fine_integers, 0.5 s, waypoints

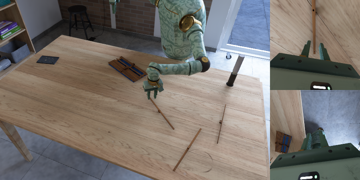R 490 -320 267, 1 0 -100, -45 -89 0, 27. L 472 506 48, 0 0 -100, 100 -10 0, 30. Base. Camera 863 1333 948, -23 -69 -68, -95 32 1
49021,-31953,26689,30571,-7224,86,2681,47247,50615,4776,23257,21080,-5,2994,0,0,0

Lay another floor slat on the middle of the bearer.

49022,-31966,26684,30603,-7215,89,2681,47335,54736,6091,28310,13612,-15,2994,-2,11,-2
